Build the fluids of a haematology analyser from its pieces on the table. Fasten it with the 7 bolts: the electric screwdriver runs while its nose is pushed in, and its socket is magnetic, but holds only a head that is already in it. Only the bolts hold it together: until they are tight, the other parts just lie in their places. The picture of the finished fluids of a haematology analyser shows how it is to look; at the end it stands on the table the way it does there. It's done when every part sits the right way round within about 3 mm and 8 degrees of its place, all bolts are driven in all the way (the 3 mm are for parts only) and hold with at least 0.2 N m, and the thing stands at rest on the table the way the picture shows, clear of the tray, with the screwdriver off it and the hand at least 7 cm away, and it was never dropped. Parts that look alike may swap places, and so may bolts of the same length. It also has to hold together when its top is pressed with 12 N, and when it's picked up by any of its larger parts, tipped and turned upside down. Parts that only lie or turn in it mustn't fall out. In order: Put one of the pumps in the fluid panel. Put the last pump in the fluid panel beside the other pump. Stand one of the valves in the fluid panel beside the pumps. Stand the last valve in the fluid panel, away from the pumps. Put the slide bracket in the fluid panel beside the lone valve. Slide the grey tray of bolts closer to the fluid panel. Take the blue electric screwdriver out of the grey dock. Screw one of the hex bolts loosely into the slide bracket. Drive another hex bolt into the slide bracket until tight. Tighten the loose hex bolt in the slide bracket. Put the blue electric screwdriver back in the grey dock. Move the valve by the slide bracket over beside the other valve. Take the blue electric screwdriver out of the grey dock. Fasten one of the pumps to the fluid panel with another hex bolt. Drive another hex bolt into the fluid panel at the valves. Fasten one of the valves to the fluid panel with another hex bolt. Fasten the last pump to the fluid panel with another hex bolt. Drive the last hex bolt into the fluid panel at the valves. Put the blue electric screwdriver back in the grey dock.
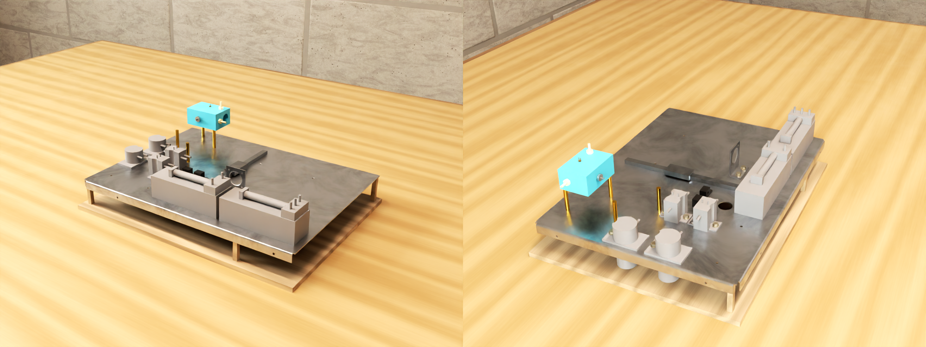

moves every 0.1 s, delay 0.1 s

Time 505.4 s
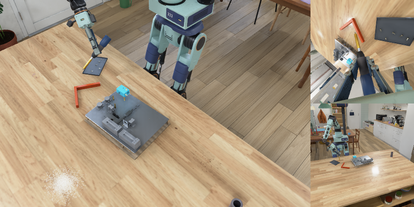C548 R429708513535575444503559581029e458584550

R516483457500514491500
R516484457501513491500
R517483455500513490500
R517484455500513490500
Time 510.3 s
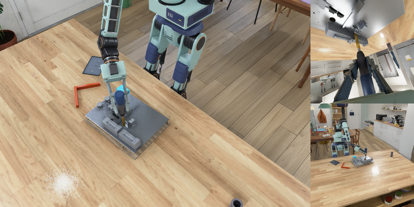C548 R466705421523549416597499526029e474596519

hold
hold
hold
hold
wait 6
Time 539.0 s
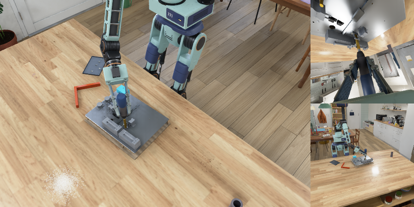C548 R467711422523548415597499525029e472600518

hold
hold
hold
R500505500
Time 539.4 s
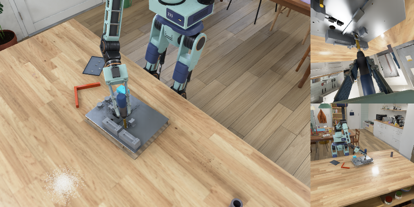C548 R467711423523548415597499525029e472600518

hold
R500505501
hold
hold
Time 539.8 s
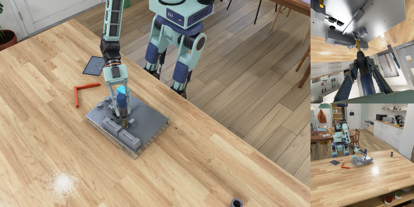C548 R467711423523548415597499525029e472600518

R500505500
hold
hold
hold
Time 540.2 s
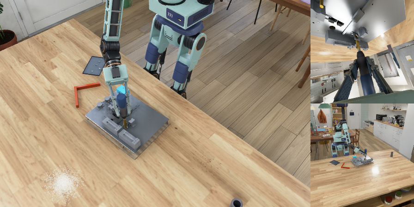C548 R467711423523548415597499525029e472600517

hold
hold
hold
R500505501
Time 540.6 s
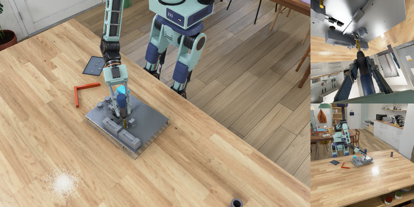C548 R467711423523548415597499525029e472600517

hold
hold
R500505500
hold
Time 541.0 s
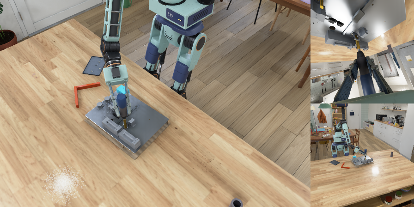C548 R467712423523548415597499525029e472600517

hold
R501505501
hold
hold
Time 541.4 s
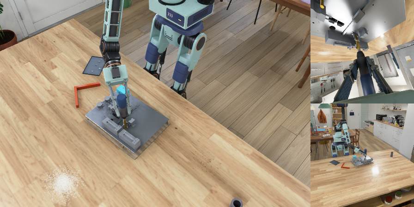C548 R467712423523548415597499525029e472600517

hold
hold
hold
hold
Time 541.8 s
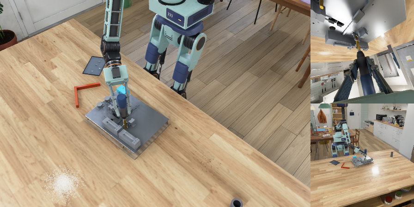C548 R467712423522548415597499525029e472600517

hold
hold
R500504500
R500499501
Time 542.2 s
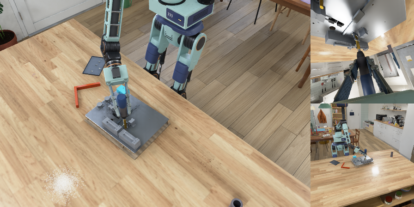C548 R467712423522548415597499525029e472600517

R500495501
R499493502
R496491504
R492492507
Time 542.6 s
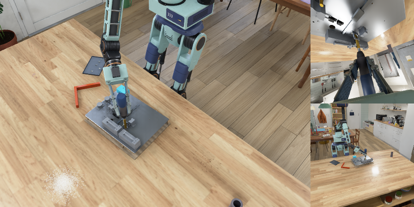C548 R467710423522549416597499525029e472598519

R491497507
R494502504
R498503501
hold
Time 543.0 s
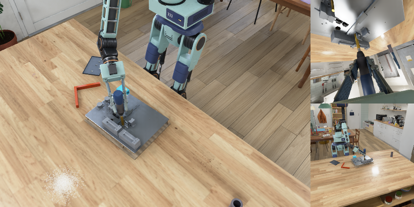C548 R464710425523549416597499525029e471598520

R501501499
hold
R501501500
R500501501
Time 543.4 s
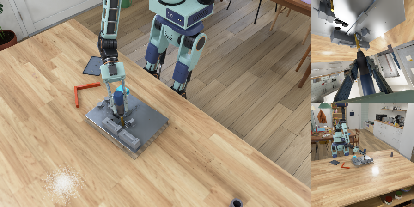C548 R464710425522549416597499525029e471598519

hold
hold
R500501501
R499501501
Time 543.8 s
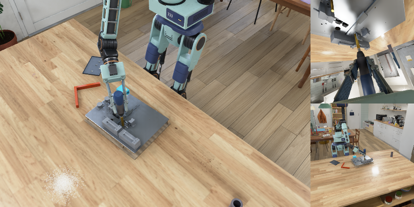C548 R464710425522548415597499525029e471599519

hold
R499501500
R500501499
hold
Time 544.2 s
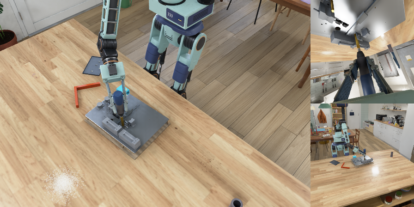C548 R464710425523548415597498525029e471599519

hold
hold
R501501500
hold
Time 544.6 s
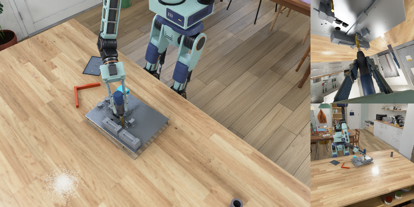C548 R464710425523548415597499525029e471599519

R501501501
hold
hold
R500499500
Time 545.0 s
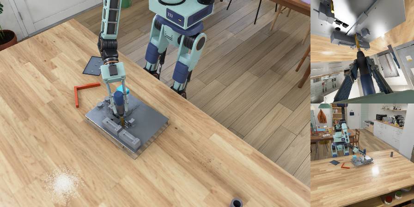C548 R464711425522548415597499525029e471599519

hold
hold
hold
hold
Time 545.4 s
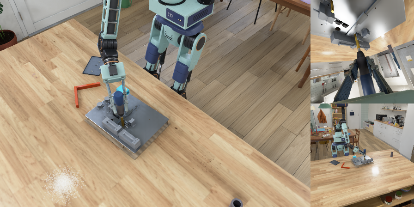C548 R464711425522549415597499525029e471599519

hold
hold
hold
hold
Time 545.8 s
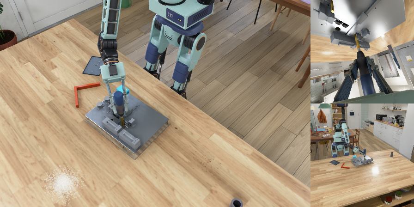C548 R464711425522549415597499525029e471599519

R500500500
R500502500
R500504500
R500506500
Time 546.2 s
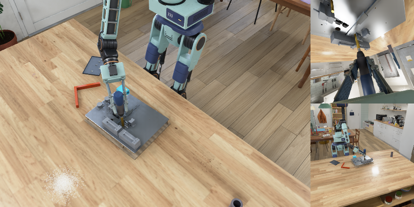C548 R464711425522549416597499525029e471599519

R500507500
hold
hold
R500505500
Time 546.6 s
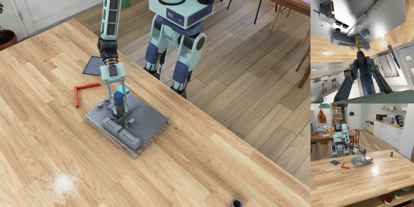C548 R464711425523549416597499525029e470600519

hold
R500505501
hold
R500506501
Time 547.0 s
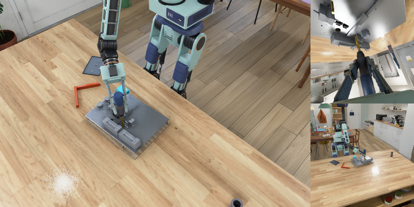C548 R464711425523548415597499525029e470600519

R500506500
hold
hold
hold
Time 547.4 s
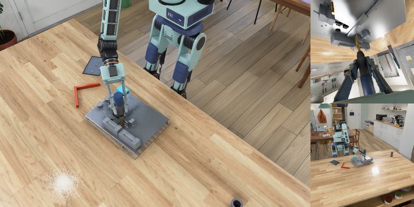C548 R464712425523548415597499525029e470600519

hold
hold
hold
hold
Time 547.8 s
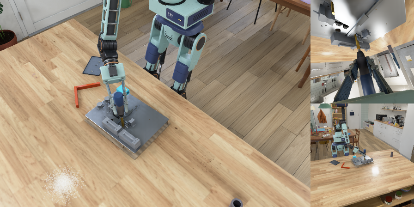C548 R464712425523548415597499525029e470600519

hold
hold
R500506500
hold
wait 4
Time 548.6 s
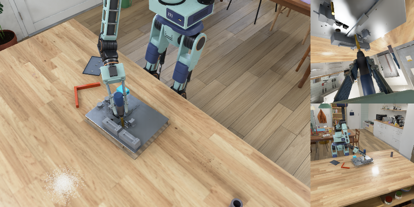C548 R464712425523548415597499525029e470600519

hold
hold
hold
hold
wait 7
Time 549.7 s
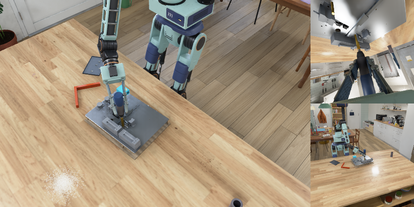C548 R464712425523548415597499525029e470600519

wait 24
R500504501
R500501500
R500498500
R500493501e505494500
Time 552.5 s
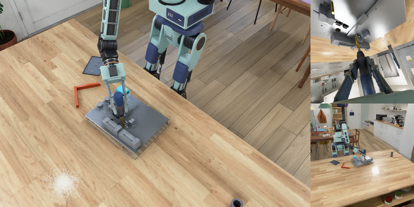C548 R464711425523549416597499525029e471599519

R500487501
R500477501
R500473501
R500472499
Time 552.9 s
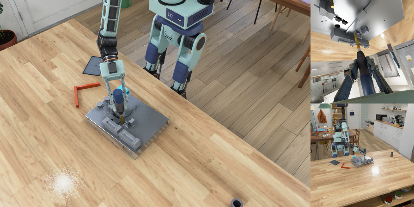C548 R464706425522549416597499525029e473595520

R499471499
R500472499
R501477500
R501484500
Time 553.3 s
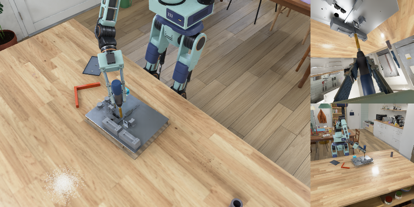C548 R464693425522549416597499525029e477585526

R500491500
hold
hold
R500499501
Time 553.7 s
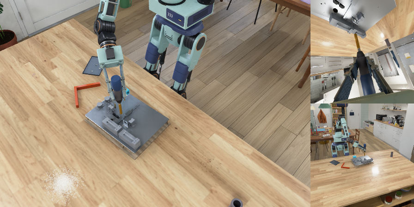C548 R464689425523549416597499525029e477584527

hold
R500499500
hold
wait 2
B500503500
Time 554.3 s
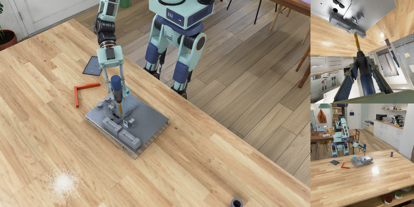C548 R464689425523549416597499525029e477584527

B500508500
B500512500
B500516500
B500520500
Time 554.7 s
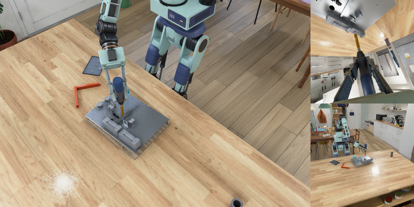C548 R467689422523549416597499525029e479584525

B500524500
B500527501
B500530501
B500533500
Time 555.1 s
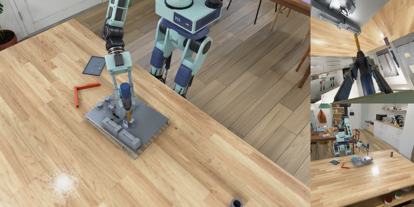C548 R476689413523549416597499525029e489584515

B500535500
B500536500
B500537501
B499538501
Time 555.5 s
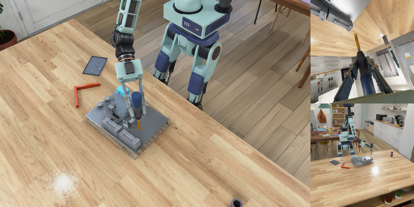C548 R487689402523549416597499525029e500584503

B499537500
B500536500
B500536500
B500535501
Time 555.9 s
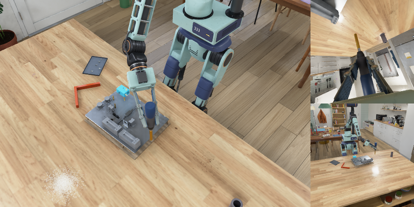C548 R499689390523549416597499525029e511584492

B500532501
B500529500
B500527500
B500524500
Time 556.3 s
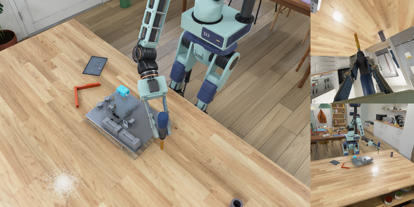C548 R508689381523549416597499526029e521584482

B500520500
B500516500
B500512500
B500507500
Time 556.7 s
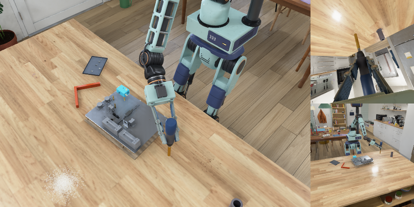C548 R513689375523549416597499526029e526584477

B500503500
hold
hold
hold
hold
